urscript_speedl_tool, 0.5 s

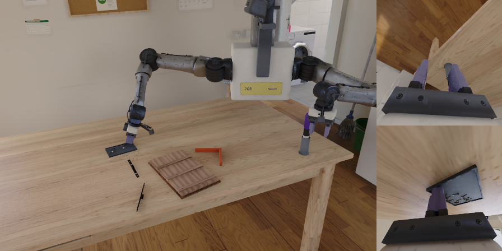R -349 739 1385, -35 93 -3, 5 -1 -100, 0. L 518 571 1085, -1 100 -1, -81 0 59, 46. Base. Camera 763, -2 43 90, 100 4 0

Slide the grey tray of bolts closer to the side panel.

speedl(in_tool([0.072, -0.063, -0.026, 0.01, -0.01, 0.04]), a=5) # right
rq_move(255) # right
speedl(in_tool([0.000, 0.000, 0.000, 0.00, 0.00, 0.00]), a=5) # left
rq_move(130) # left
set_base([0.000, 0.000, 0.000])
